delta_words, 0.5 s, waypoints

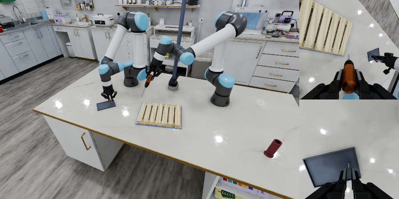R -341 754 1012, 0 100 0, 99 0 14, 10. L -9 550 1007, -40 91 -7, -91 -41 -12, 29. Camera 805, -2 60 80, 100 3 0

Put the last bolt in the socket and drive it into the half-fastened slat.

R right 0 tipaway 0 L left 46 up 5 away 11 tipnear 1 tipleft 6 close 19
